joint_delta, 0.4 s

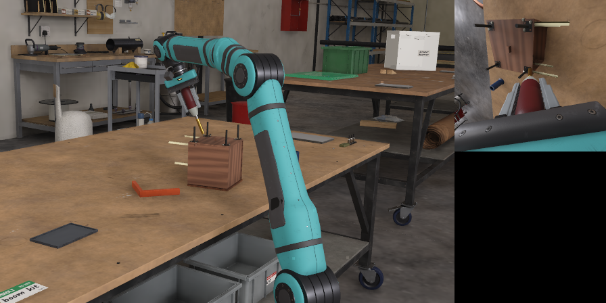R joints 26 21 69 -19 104 35, 708 -393 258, -36 -19 -92, 82 41 -40, 35. Base. Camera -501 1337 555, 51 -83 -21, -85 -53 3

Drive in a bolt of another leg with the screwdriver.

R500501500501504463465 B500500500
